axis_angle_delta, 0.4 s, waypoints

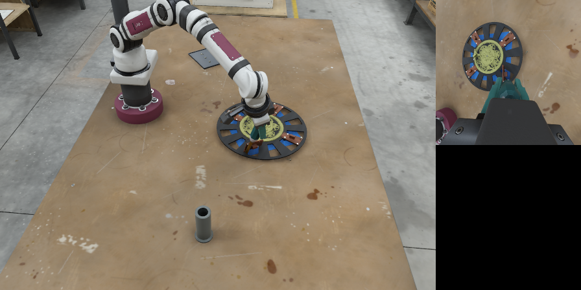R 432 -232 902, 14 42 -90, 38 -86 -34, 28. Camera 385 -996 1563, -7 72 -69, 100 10 0

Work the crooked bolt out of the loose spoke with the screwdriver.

position: 0.1 0.2 0.4; rotation: -0.88 0.38 -0.28 1.7; gripper: 0.0
